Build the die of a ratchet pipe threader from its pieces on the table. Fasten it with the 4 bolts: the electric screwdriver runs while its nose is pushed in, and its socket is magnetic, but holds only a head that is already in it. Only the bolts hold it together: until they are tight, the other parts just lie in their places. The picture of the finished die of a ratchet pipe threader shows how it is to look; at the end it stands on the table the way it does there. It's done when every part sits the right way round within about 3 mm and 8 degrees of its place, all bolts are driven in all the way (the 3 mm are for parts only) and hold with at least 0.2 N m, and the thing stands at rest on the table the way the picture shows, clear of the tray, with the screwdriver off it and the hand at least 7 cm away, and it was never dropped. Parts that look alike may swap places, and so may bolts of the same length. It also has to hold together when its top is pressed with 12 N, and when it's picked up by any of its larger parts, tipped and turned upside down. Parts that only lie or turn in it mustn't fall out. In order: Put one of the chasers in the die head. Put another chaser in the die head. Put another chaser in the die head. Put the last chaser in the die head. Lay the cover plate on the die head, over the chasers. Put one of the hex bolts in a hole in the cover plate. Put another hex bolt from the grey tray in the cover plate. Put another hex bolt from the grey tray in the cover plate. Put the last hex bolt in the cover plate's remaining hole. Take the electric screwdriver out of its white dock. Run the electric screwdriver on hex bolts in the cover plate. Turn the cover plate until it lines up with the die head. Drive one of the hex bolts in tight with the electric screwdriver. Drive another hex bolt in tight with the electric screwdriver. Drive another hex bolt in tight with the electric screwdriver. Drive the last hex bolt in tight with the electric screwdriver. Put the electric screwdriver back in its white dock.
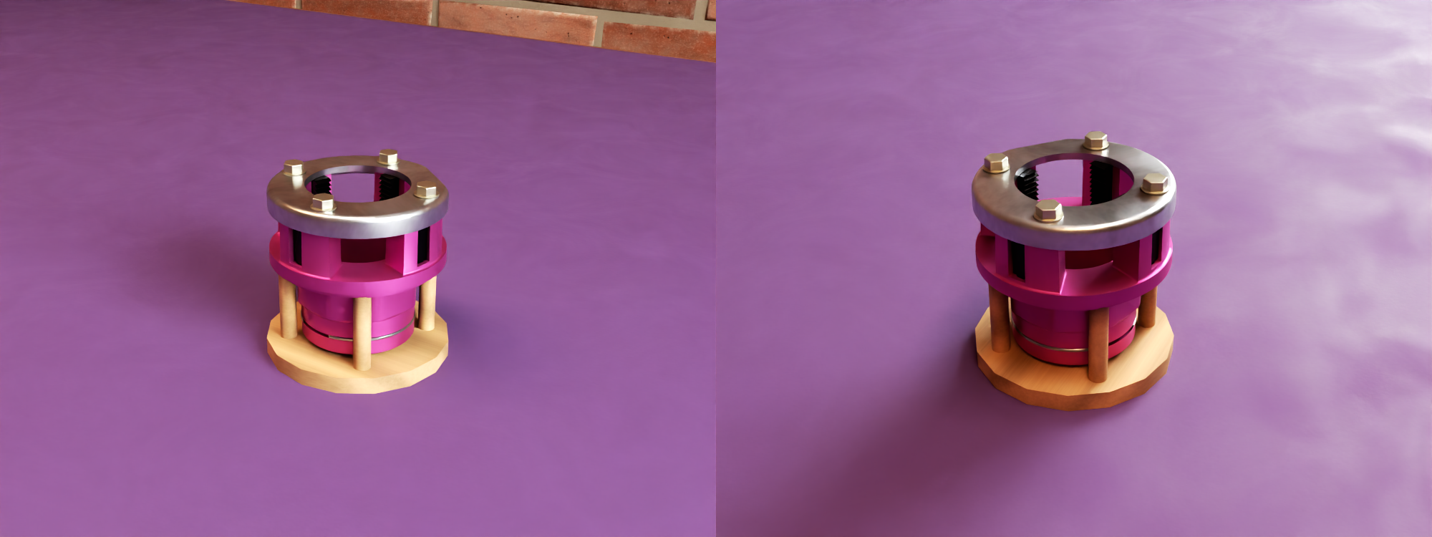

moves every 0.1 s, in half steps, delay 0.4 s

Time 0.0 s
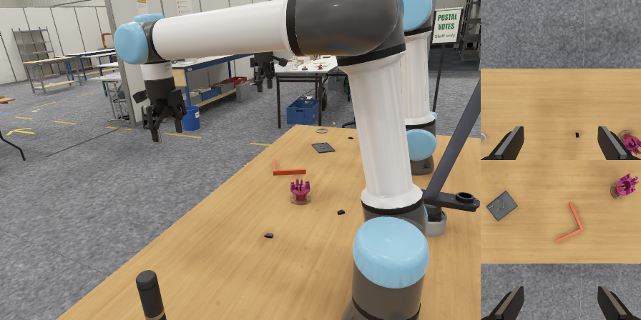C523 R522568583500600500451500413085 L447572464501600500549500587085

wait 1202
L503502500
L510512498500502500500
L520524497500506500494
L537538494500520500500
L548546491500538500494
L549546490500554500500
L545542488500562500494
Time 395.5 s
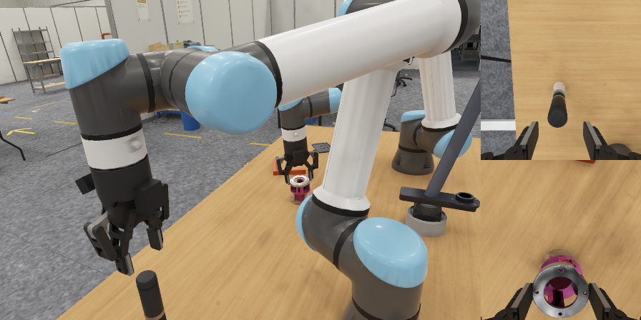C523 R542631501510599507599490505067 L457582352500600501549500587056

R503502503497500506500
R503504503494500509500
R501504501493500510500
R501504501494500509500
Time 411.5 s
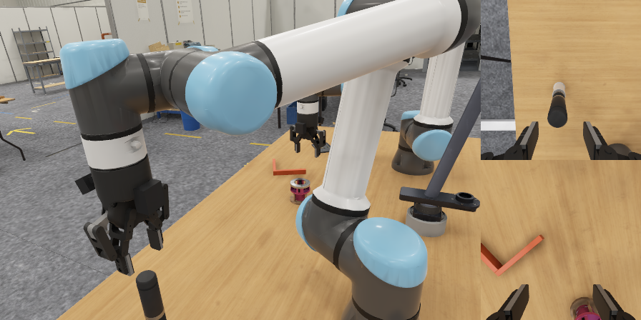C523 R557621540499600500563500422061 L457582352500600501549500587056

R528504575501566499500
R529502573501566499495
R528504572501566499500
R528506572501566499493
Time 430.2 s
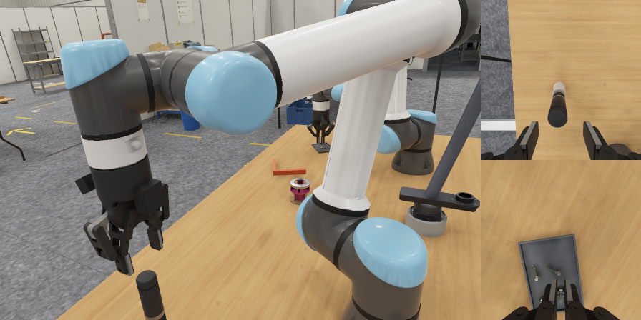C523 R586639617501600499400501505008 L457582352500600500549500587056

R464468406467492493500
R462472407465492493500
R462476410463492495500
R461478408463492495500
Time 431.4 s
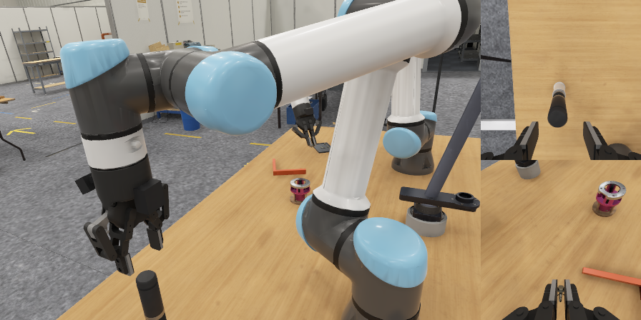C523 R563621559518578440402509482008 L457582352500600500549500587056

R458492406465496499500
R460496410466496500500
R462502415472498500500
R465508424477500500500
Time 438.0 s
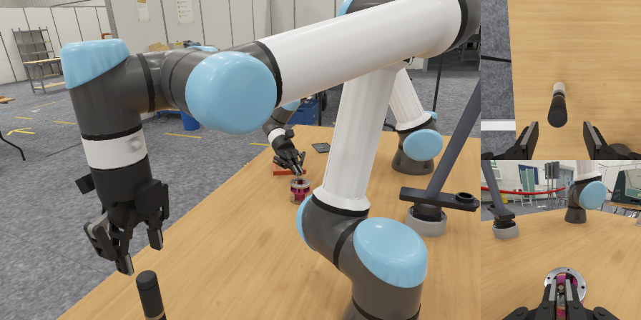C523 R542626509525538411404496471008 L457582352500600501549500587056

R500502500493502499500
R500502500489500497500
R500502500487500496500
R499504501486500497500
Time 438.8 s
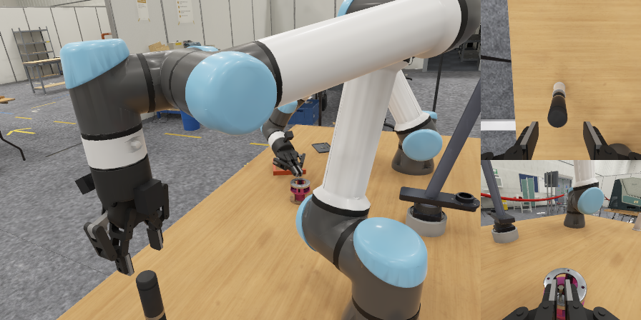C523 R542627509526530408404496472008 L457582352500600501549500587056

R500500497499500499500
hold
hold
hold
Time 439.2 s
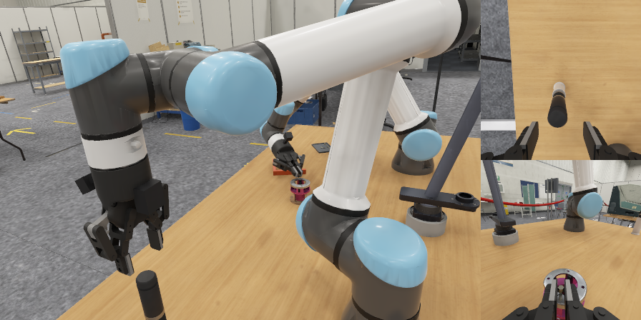C523 R542627509526527407404495472008 L457582352500600501549500587056

hold
hold
hold
hold
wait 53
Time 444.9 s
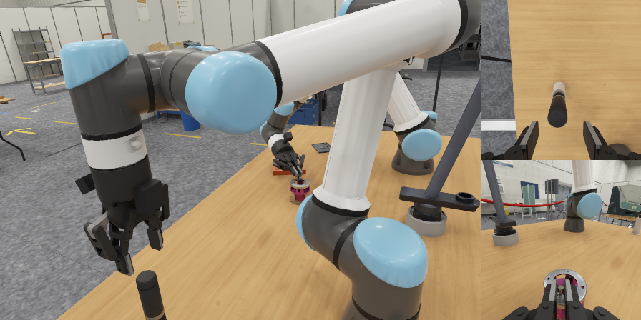C523 R542627509526527407404496472008 L457582352500600501549500587056

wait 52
R500500500500500500497
R500500500500500500497
R500500500500500500497
R500502500496500499500
R500504503486500497500
R500504503484500496500
R499504501491500497500
hold
R500502500499500499497
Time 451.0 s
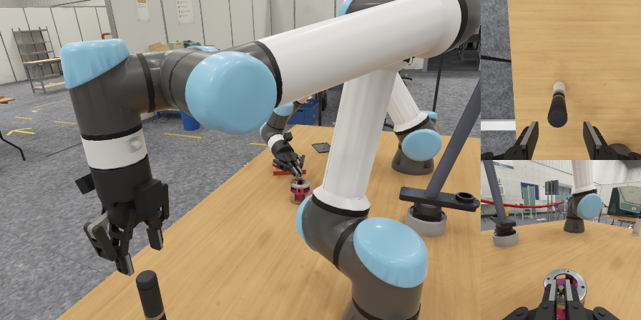C523 R542628510526522406404496472008 L457582352500600501549500587056

R500500500500498500514
R500500500500500500508
hold
hold
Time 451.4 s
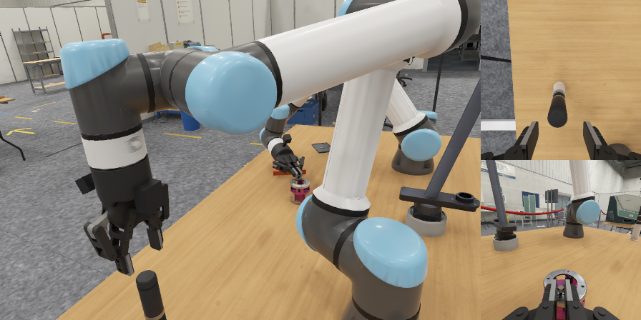C523 R542628510526518405404496472008 L457582352500600501549500587056

R499496504
R496488516
R496480533
R500474548504500496500
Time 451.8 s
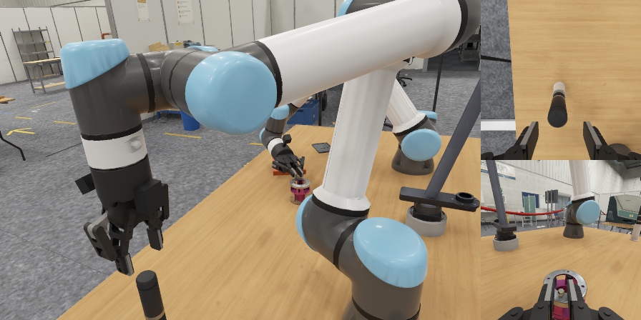C523 R542628510526518405404496472016 L457582352500600501549500587056

R509476565511502489500
R522482580524506479500
R532490587534510469500
R536494586542516460500
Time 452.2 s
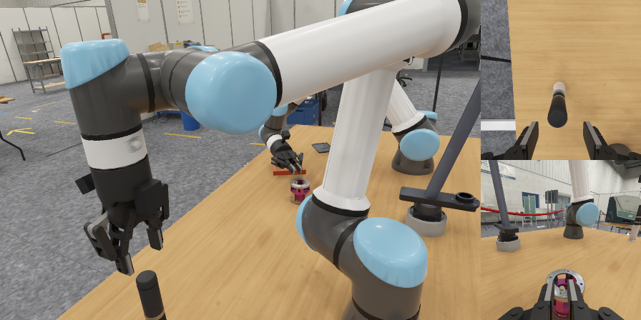C523 R541624516526519405404498473016 L457582352500600501549500587056

R536498580546520459500
R535500573548522460500
R535502570548524460500
R536504572548528463500
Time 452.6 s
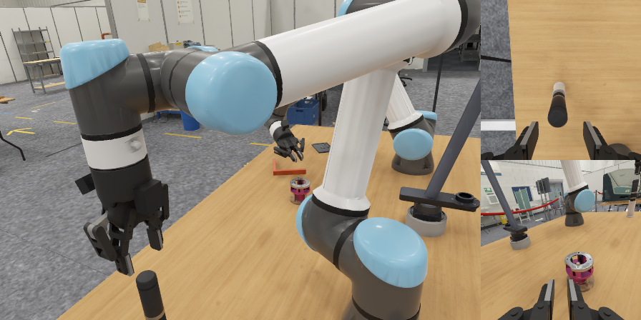C523 R547622535524535410404524484016 L457582351500600501549500587056

R535504573548532466500
R537506573546536467500
R540508573545538468497
R537506573545540471500
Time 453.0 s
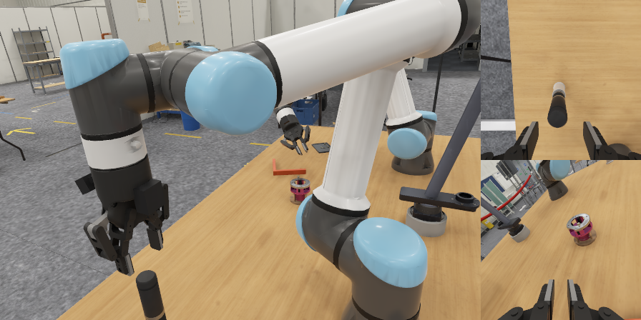C523 R555622551521558421416552515016 L457582352500600501549500587056

R536506575545542474500
R535506576544544478500
R533506575544548481500
R533508572542550483500
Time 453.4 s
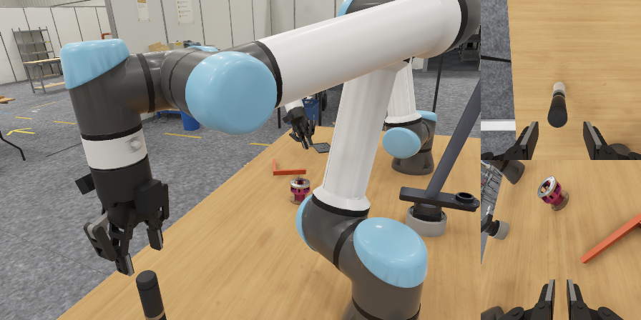C523 R563623568517577438440557556013 L457582352500600501549500587056

R535512570541550487500
R533512572541550490500
R533514575540552494500
R535516579540554497500
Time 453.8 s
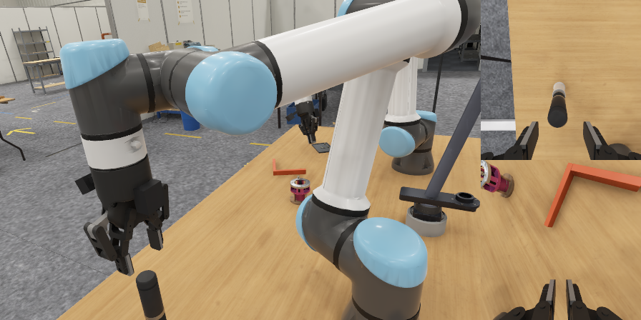C523 R570625584511591460475541587013 L457582351500600501549500587056

R537520579535550498500
R536524572527540501500
R532530559520530503500
R526534545514520503500
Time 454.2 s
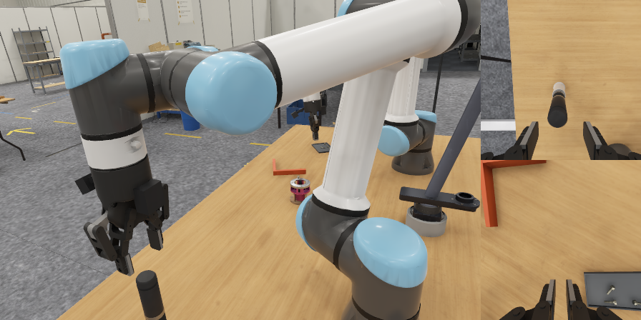C523 R578628601504599484514515598013 L457582352500600501549500587056

R517534531510512501500
R507530518
R503522506
R501510501
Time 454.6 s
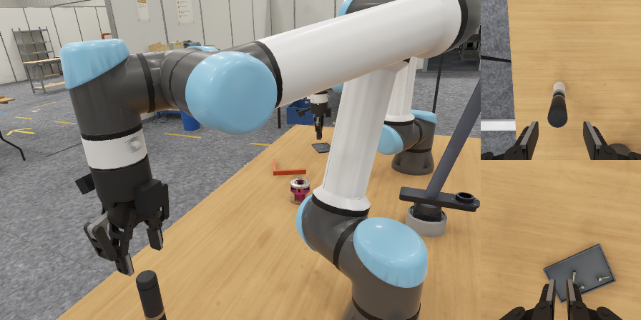C523 R585634614500600498537502593013 L457582352499600501549500587056

hold
hold
R500500500
hold
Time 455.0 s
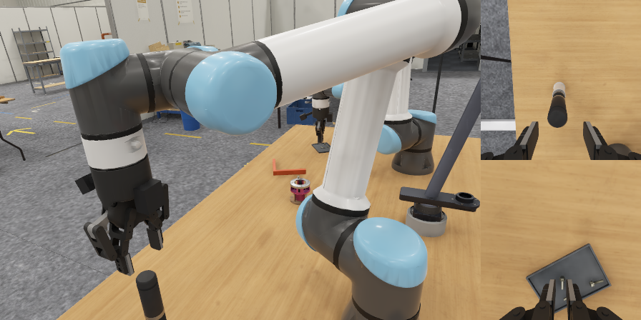C523 R586638617500600500539500592013 L457582352500600501549500587056

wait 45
R500502500
R500510500
R500518500
R501524501500498500500
R501526501
R501524501
R499518501
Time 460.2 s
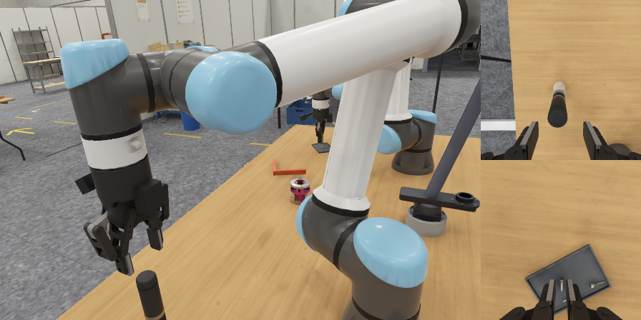C523 R586640617500600500539500592013 L457582352500600501549500587056

R499510501
hold
R500502500500500500493
hold
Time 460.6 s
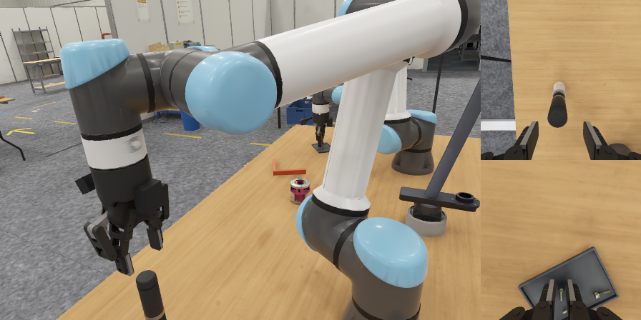C523 R586645617500600500538500592013 L457582352500600501549500587056

hold
hold
R500502500500500500497
R500502500500500500497
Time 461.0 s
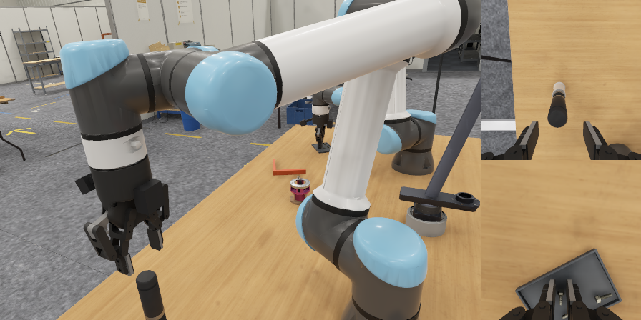C523 R586645617500600500538500592008 L457582352500600501549500587056

R500502500500500500497
R500502500500500500497
R500502500500500500497
R500502500500500500497
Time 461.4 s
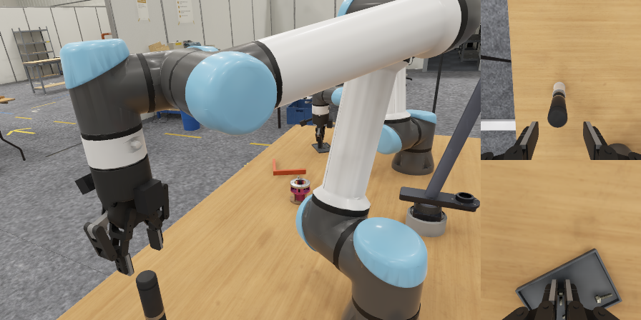C523 R586645617500600500538500592008 L457582352500600501549500587056

R500502500500500500497
R500502500500500500497
R500502500500500500497
R500502500500500500497
R500502500500500500497
R500502500500500500497
hold
hold
R501502499500500500497
hold
R500502500500500500497
R500502500500500500497
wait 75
R499490496
R496474493
R490460479496494501500
R485454461492488503497
R481454439487478504500
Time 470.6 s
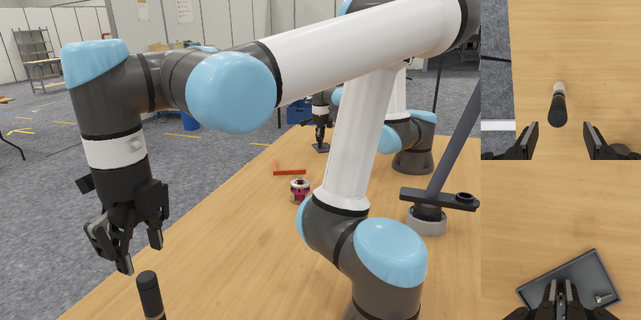C523 R586645617500600500538500592008 L457582352500600501549500587056

R477458421480470506497
R474464410475462512500
R469468406470458516500
R468470401468454519500
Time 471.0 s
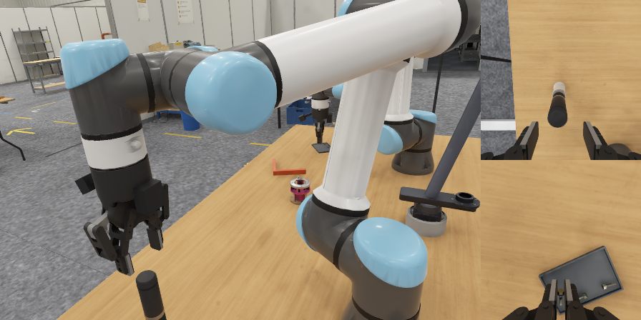C523 R583635608498600495529505595008 L457582352500600500549500587056

R469472403468454522500
R469474403469454526500
R468478401471456527500
R467480400471458530500
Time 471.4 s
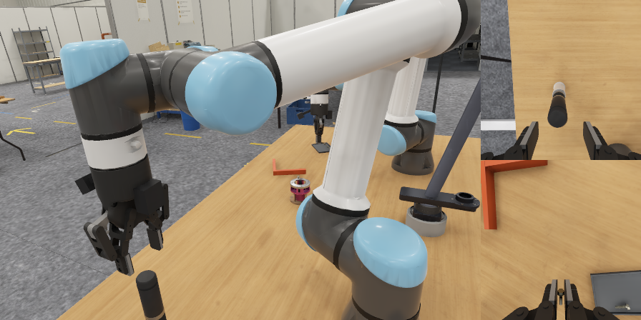C523 R577628588493597475497525597008 L457582352500600500549500587056

R465482404471460533500
R464484403472460537500
R467486403473462538500
R468486401474464541500
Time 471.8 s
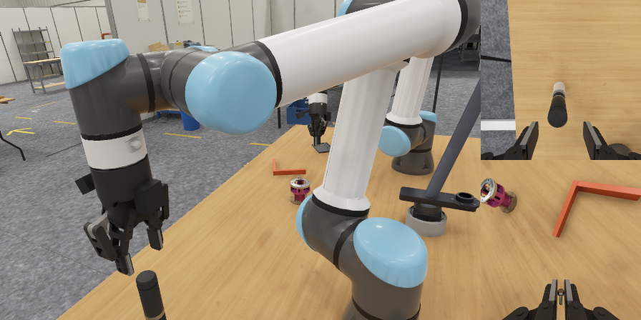C523 R570623566488587453460540583008 L457582352500600500549500587056

R469486400474466541500
R469486403474470544500
R468488407475472545500
R467492406478476545500
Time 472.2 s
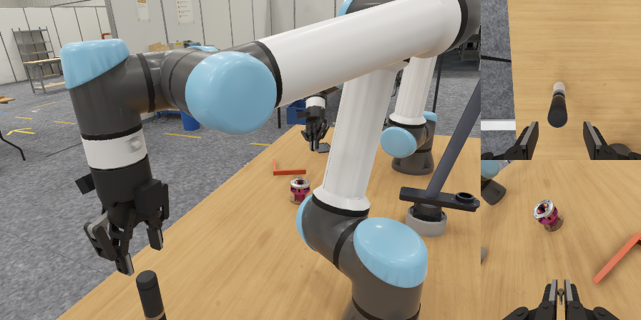C523 R563620545483572433428537558008 L457582352500600500549500587056

R468494407481480543500
R470498414482486536500
R474506424486490526500
R480514438490494518500
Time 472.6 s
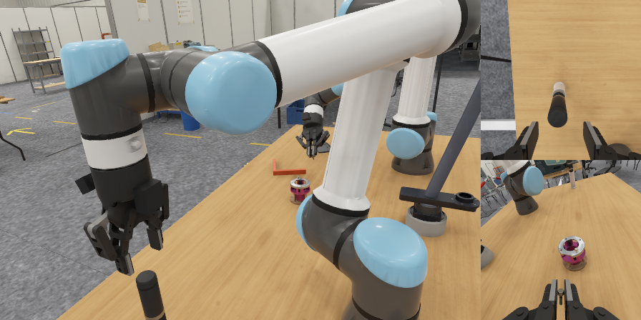C523 R556617523480553418408519535008 L457582352500600500549500587056

R485518452493498513500
R491522469
R497524483
R499516493
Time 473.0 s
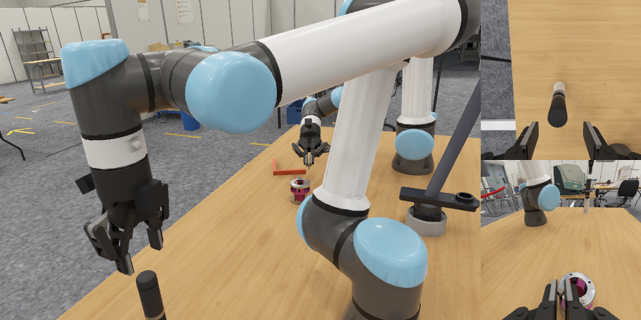C523 R550618506479541411403502525008 L457582352500600500549500587056

R499506499501500501497
R500502500501500501497
R500500500500502500497
R500500500500502500497
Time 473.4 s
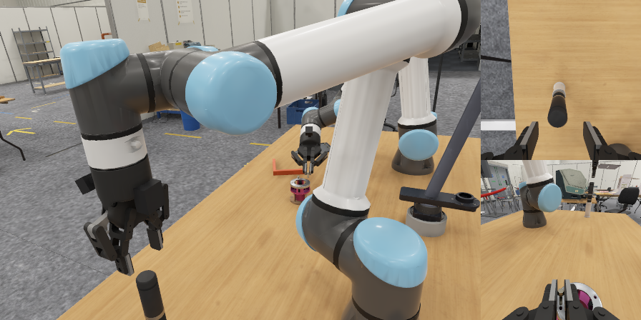C523 R549623501477538410403500525008 L457582352500600500549500587056

R500500500500500500497
hold
hold
hold
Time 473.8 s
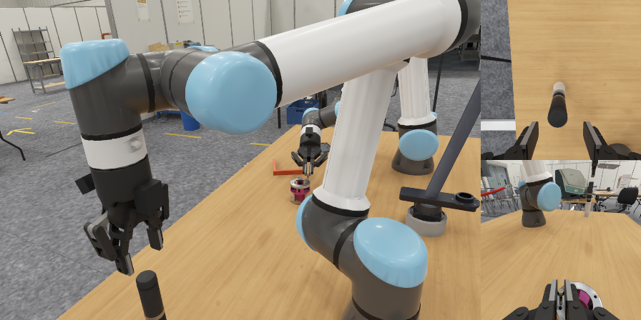C523 R549623501477539411403500525008 L457582352500600501549500587056

hold
hold
hold
R500500500500500500497
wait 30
R501502501
R501504501499500501500
R501506501
R501508501497500500497
R501506501
R500506500500500500500
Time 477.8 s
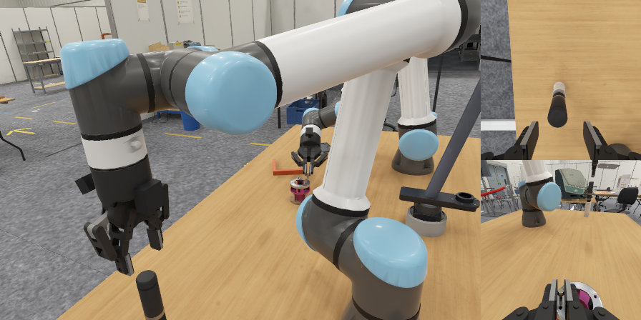C523 R549623502477539411403500525008 L457582352500600501549500587056

R499506499
R500504497
hold
R501502499
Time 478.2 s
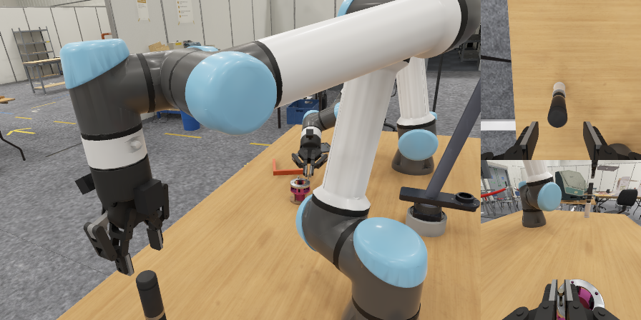C523 R550624502477537410403499525008 L457582352500600501549500587056

R500502497
R499502499497500500500
R500502500493500501500
R499502501489500503500
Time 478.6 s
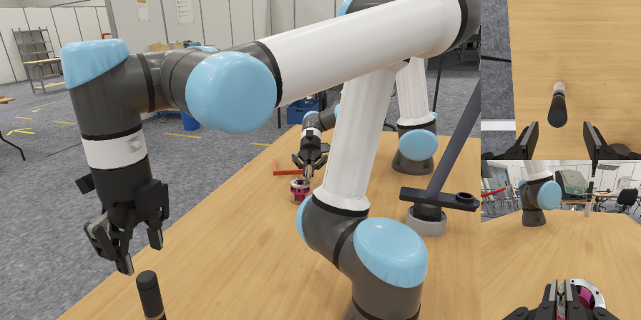C523 R549625501477538410403499525008 L457582352500600501549500587056

R500504503489498503497
R500504503487498504497
R500502503489500503500
hold
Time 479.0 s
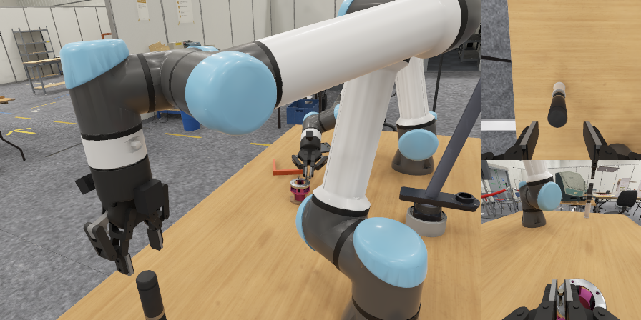C523 R549626502476534409403499525008 L457582352500600501549500587056

hold
hold
hold
hold
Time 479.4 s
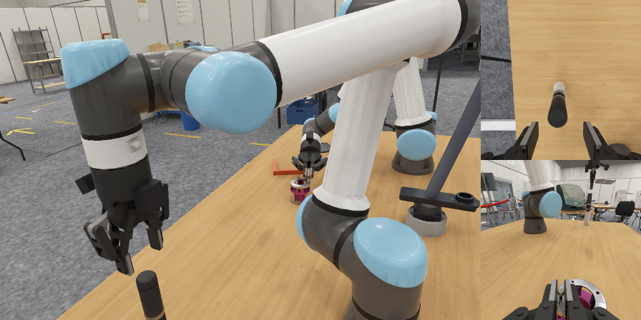C523 R550626502476526406403499525008 L457582352500600501549500587056

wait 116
R500502503496500501500
R500504503489500503500
R500506503484500504500
R500506503
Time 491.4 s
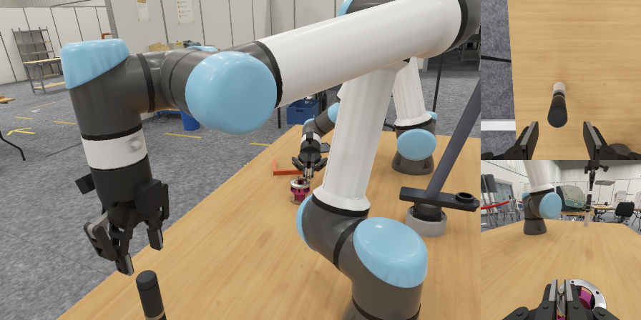C523 R550626502476526406403500524008 L457582352500600501549500587056

R501506501
R500504500500500500500
R500502500500500500514
R500500500500500500508
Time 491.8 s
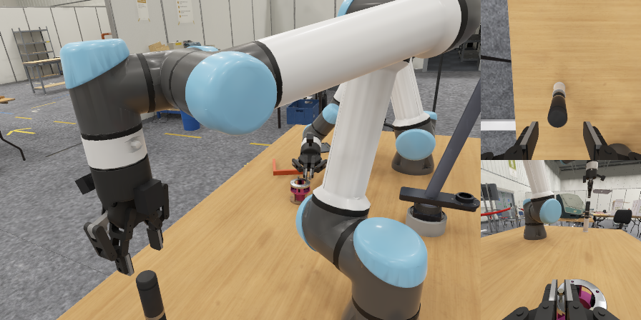C523 R550627503476518405403499525008 L457582352500600501549500587056

hold
hold
R501498504
R504488513
